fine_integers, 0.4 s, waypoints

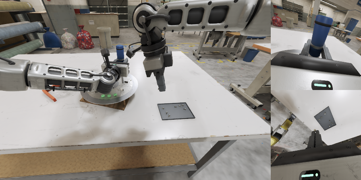R 416 -120 171, -12 -30 -95, 93 -38 0, 2. L 649 23 176, 96 -26 0, -26 -96 0, 34. Base. Head -4 38. Camera 125 -6 392, 79 -6 -62, -7 -100 0
41647,-12006,17110,24318,16389,-3987,171,64862,2285,17648,20789,-2798,20795,3359,0,0,0,-716,6649

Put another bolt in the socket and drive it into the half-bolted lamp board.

41702,-12002,17078,24320,16391,-3998,42,64861,2250,17433,20812,-2886,20658,0,2,2,0,-719,6649
